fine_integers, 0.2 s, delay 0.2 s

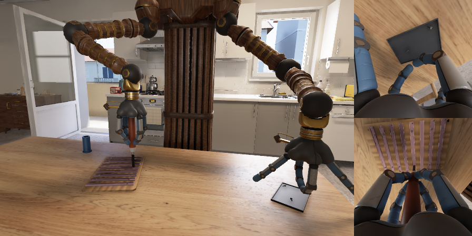R 595 -128 138, 4 -1 -100, -82 57 -4, 21, tips 0 -20 179, 21 -2 178, 3 21 177, -20 3 177. L 686 516 49, 0 -1 -100, -100 6 0, 5, tips 0 12 163, 144 0 159, 0 -12 163, -146 0 158. Base. Camera 1362 241 408, -96 -21 -20, -22 98 1
59507,-12814,13831,-14476,27497,-470,2134,0,-1977,17872,2076,-230,17823,256,2116,17717,-1976,272,17684,68553,51604,4910,21517,-22837,102,460,0,1183,16286,14419,-4,15927,27,-1237,16291,-14607,-20,15757,0,0,0

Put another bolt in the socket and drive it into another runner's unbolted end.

59384,-12658,13935,-14481,27484,-527,622,100,718,16167,-2228,64,14424,37,-1886,14625,1720,142,14984,68562,51649,4941,21533,-22839,97,476,0,1172,16289,14644,-4,15739,26,-1189,16326,-14624,-20,15761,3,-4,0
